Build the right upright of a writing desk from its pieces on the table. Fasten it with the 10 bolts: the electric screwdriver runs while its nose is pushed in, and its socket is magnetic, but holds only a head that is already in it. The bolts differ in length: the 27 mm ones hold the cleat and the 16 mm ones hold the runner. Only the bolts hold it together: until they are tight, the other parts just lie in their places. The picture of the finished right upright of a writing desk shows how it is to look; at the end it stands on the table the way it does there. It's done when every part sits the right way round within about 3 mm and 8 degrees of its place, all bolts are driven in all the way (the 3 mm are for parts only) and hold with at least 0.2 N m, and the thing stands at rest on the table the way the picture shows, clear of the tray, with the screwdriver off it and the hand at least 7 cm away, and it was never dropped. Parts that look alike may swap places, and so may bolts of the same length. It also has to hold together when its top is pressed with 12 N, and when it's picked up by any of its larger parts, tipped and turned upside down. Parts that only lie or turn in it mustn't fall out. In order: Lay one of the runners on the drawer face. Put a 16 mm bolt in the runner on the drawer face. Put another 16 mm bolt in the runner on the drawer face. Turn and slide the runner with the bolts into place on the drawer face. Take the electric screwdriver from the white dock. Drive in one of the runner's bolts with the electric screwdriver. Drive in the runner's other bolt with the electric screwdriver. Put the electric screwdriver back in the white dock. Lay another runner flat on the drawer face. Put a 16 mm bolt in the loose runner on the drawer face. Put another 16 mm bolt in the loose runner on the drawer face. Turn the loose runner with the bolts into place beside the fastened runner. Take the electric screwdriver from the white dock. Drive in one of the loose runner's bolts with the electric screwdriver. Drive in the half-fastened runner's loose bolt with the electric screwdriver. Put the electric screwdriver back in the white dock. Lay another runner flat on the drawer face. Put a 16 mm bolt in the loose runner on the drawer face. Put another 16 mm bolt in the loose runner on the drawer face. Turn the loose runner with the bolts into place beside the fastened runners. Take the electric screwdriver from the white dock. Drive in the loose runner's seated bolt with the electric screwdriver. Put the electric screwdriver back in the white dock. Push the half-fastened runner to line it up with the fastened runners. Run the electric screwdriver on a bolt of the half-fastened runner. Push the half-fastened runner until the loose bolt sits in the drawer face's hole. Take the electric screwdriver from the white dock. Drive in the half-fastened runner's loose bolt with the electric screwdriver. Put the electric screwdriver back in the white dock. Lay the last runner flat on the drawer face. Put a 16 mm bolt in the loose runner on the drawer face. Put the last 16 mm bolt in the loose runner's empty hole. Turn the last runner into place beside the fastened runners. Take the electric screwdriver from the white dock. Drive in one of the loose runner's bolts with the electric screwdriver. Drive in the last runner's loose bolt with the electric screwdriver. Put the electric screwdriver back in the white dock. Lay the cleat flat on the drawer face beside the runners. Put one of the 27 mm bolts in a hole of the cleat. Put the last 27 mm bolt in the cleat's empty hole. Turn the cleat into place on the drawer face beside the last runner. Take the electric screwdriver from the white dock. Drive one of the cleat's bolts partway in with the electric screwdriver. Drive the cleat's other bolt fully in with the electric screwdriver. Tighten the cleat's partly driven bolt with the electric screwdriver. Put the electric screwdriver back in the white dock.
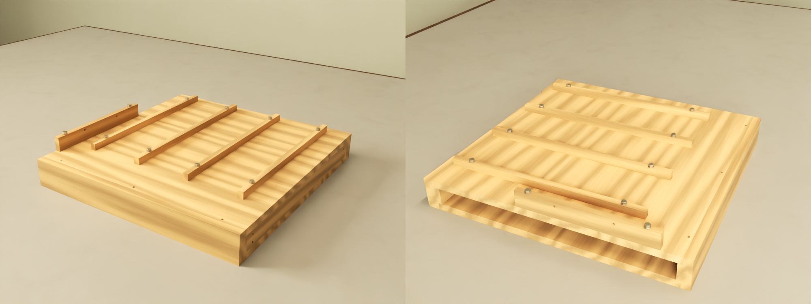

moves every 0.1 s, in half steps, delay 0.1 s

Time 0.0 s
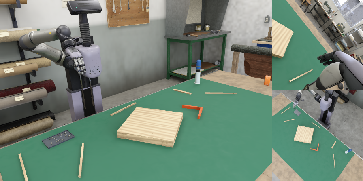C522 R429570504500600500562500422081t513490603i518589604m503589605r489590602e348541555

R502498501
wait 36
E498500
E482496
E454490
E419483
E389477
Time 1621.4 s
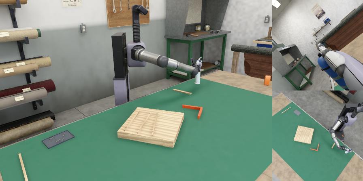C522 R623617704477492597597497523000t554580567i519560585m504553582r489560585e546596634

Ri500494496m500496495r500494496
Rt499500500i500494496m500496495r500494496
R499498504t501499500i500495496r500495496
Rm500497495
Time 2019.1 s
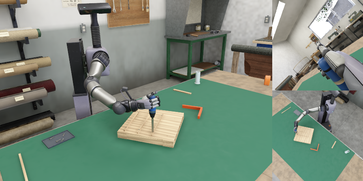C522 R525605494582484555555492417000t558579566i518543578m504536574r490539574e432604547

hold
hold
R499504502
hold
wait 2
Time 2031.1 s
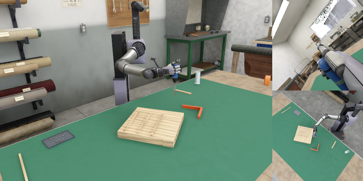C522 R566586570585484551550493414000t557579566i518542578m504535574r490539573e471597625

R563496631498462500500
R563496631498464500500
R563496633498464502500
R563498631500464502500
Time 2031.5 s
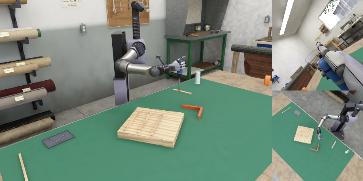C522 R576586591573484566566493425000t557579566i518542578m504535574r490539573e470598626

R561498632500464500500
R561500632500464500500
R559498632498464500500
R559496632498464500500
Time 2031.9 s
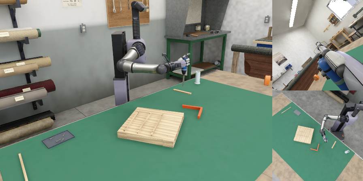C522 R585586611559483579579493440000t557579566i518542578m504535574r490539573e474597624

R559496632498464500500
R559498632498464500500
R559498632498464500500
R561498634498464500500
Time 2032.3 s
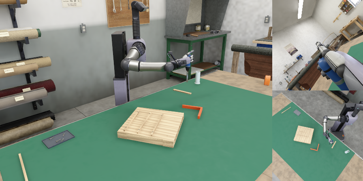C522 R594586632542484589590492457000t557579566i518542578m504535574r490539573e481596621

R561498634498464502500
R563496633498466502500r500499497
R563496633498466500500
R561498632498466500500
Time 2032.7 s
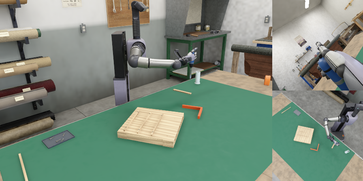C522 R603586653524484596597493475000t557579566i518542578m504535574r490539573e495589618

R561500634498466500500
R561500634498466500500
R562500636500466500500
R562498636500466500500
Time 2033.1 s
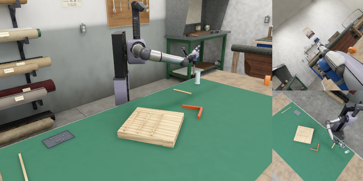C522 R612586674505484599600493494000t557579566i518542578m504535574r490539573e515577619

R562498636500466500500
R559498634500466500500
R550498617500470500500
R541500597498476500500
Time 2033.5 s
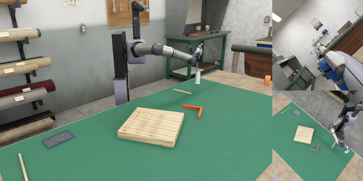C522 R622586694486484598599493513000t557579566i518542578m504535574r490539573e536572628

R528500568498484500500
R518504546498490500500
R509502527
hold
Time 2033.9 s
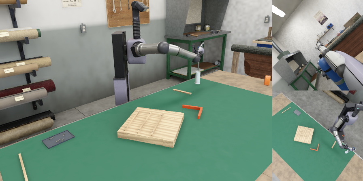C522 R626587705477484596597493522000t557579566i518542578m504535574r490539573e548572636

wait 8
R496496503500500498500
hold
hold
R498498502
hold
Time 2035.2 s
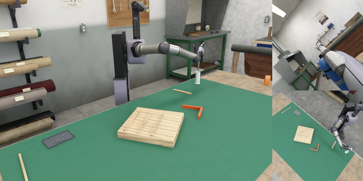C522 R627587706476484596597492523000t557579566i518542578m504535574r490539573e549572637

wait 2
R494508503500498498500
R492522501
R492540501
R494552501500500498500
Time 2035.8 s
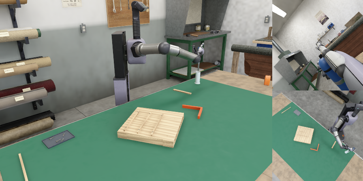C522 R626588706476484596597492523000t557579566i518542578m504535574r490539573e549573637

R496558503
R496562503
R496564503
R496564501
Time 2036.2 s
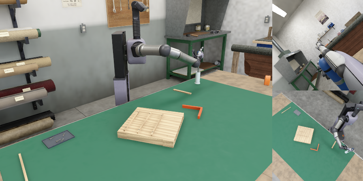C522 R626597706475483596597491523000t557579566i518542578m504535574r490539573e551578638

R496560501
R498554502
R498544502
R498534502
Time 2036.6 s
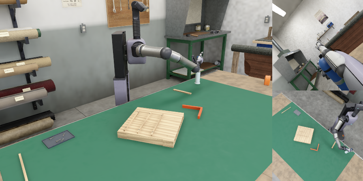C522 R626607705476483596597491523000t557579566i518542578m504535574r490539573e553583640

R498520502
hold
hold
hold
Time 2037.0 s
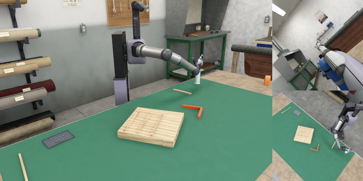C522 R626612705476484596597491523000t557579566i518542578m504535574r490539573e554586641

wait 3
R498500502
R498504502
R496508503
R496508503
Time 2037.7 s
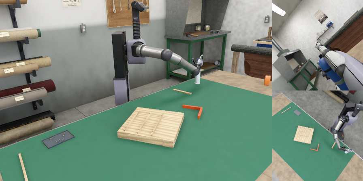C522 R626613705476484596597491523000t557579566i518542578m504535574r490539573e554586641

R496508503
hold
R498502502
R498500502
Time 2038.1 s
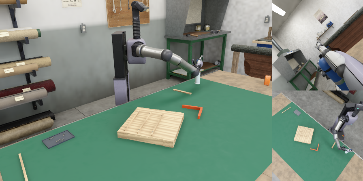C522 R626614705476483596597491523000t557579566i518542578m504535574r490539573e554587641

hold
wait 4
R498498502500500500500i500499497m500501496r500500498
Ri500506503m500506505r500504504
Ri501516508m500523516r499517512
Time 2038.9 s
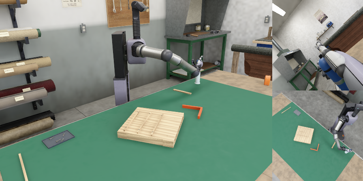C522 R626615706476483596597491523000t557579567i518542578m504535574r490539573e554587641

Ri501522507m500532518r499524514
Ri501521506m500526512r499519510
Ri501512503m500514505r499511504
Rm500507501r499506501
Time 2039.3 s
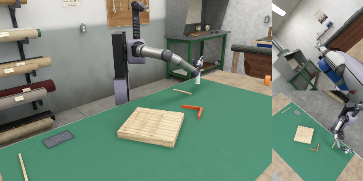C522 R626615705476483596597491523000t554580567i519563586m504564592r490560588e554587641

hold
hold
hold
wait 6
R509500494
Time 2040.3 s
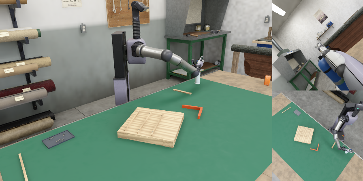C522 R626615705476483596597491523000t554580567i520568588m504571593r489566589e554587641

R522496486
R533476480
R537448478
R528414483
